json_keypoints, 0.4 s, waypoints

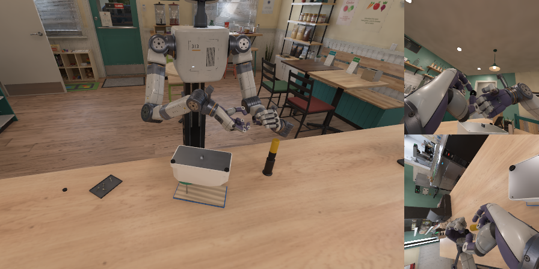R 556 81 307, 1 100 -4, 82 -3 -57, 19, tips 17 23 107, 17 71 108, 6 43 74, -10 40 66, -21 39 60. L 556 100 304, -1 -100 0, -56 1 -83, 4, tips 18 -32 107, 18 -59 108, 7 -44 66, -10 -41 59, -21 -41 54. Base. Camera 1192 -284 687, -81 22 -55, 25 97 2
{"right": {"points": [555.5, -39.1, 311.2, 540.3, 81.3, 318.0, 572.0, 80.4, 295.7], "thumb": [17.5, 23.2, 106.5], "index": [17.1, 70.6, 107.9], "middle": [6.4, 43.3, 74.3], "ring": [-9.8, 40.2, 66.1], "little": [-21.1, 39.1, 59.7]}, "left": {"points": [558.1, 220.0, 304.5, 549.7, 100.1, 294.5, 563.2, 99.9, 314.3], "thumb": [17.7, -32.4, 106.5], "index": [18.1, -59.2, 108.1], "middle": [6.8, -43.6, 66.4], "ring": [-10.3, -41.5, 59.1], "little": [-21.4, -41.1, 53.6]}, "base": [0.0, 0.0, 0.000]}

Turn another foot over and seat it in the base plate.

{"right": {"points": [555.7, -39.2, 311.4, 540.5, 81.2, 318.2, 572.1, 80.3, 296.0], "thumb": [17.4, 23.1, 106.5], "middle": [6.5, 43.5, 73.5], "ring": [-9.9, 40.0, 65.5], "little": [-20.9, 39.0, 59.8]}, "left": {"points": [559.8, 213.4, 305.1, 553.4, 93.2, 300.6, 565.1, 93.7, 317.3], "thumb": [17.6, -34.0, 105.1], "index": [19.2, -55.5, 106.4], "middle": [6.8, -43.6, 66.9], "ring": [-10.0, -41.4, 59.2], "little": [-21.0, -41.0, 53.6]}}
